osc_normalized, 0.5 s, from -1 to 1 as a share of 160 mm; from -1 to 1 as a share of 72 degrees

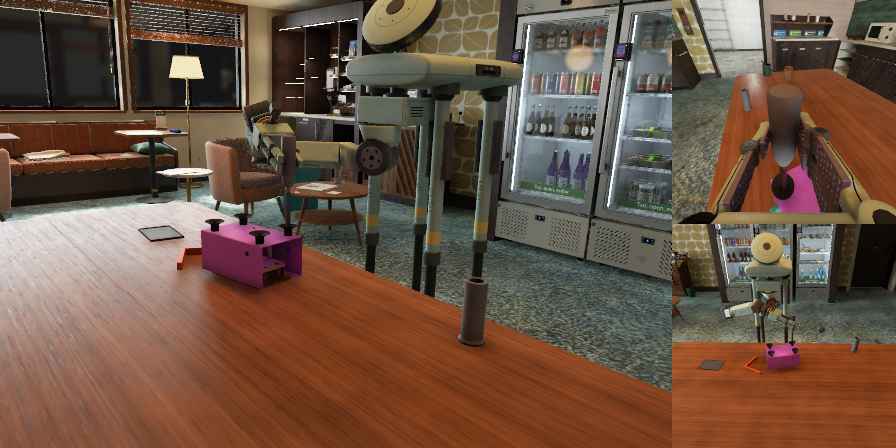R 681 203 274, 23 91 -35, 97 -25 1, 31. Base. Camera 1324 1181 419, -61 -76 -24, -78 62 2

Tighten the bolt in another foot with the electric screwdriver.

[0.008, 0.015, -0.004, 0.000, 0.000, 0.000, 1.00, 0.000, 0.000, 0.000]
